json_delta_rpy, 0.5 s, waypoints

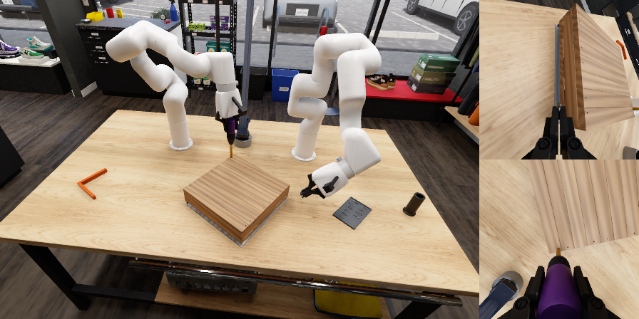R 251 -31 261, 15 14 -98, 69 -73 0, 36. L 452 288 116, 20 -76 -62, -44 -64 63, 2. Camera 1147 87 807, -78 -7 -63, -11 99 3

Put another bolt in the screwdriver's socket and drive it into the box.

{"right": {"position": {"x": -0.9, "y": -1.9, "z": -9.0}, "rotation": {"roll": -0.6, "pitch": 0.2, "yaw": 0.0}, "grip": 0.00}, "left": {"position": {"x": -13.8, "y": -98.5, "z": 34.1}, "rotation": {"roll": -16.0, "pitch": -34.9, "yaw": -9.1}, "grip": 0.00}}
